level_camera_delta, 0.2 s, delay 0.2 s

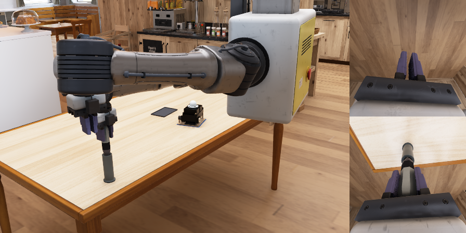R -282 541 1290, -1 100 1, 60 0 80, 30. L -252 380 965, 0 100 0, 79 0 61, 9. Base. Camera 733, -1 34 94, 100 3 0

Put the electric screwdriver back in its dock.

R500505500500500500470 L500500500500500500501 B500500500
